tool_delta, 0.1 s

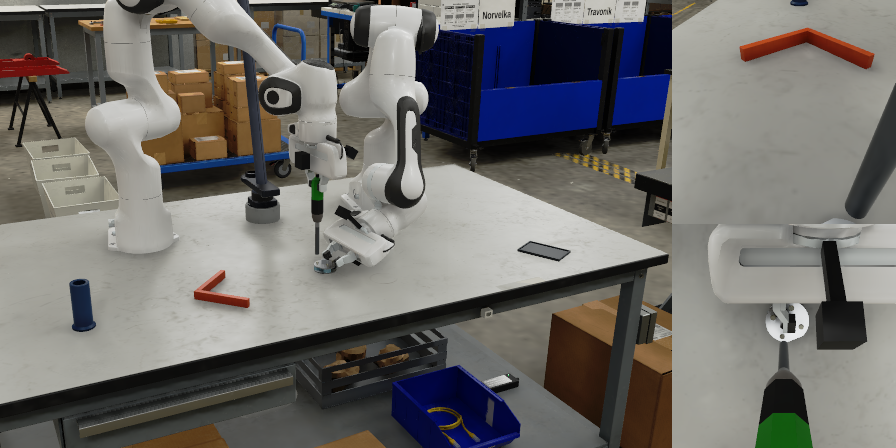R -39 528 1746, 0 100 -1, 55 -1 -83, 27. L 1 709 1731, -77 39 -51, -55 0 84, 39. Camera 749, 0 34 94, 100 -1 0

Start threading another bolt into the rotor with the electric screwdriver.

R500500499500500500473 L498500501500500500501
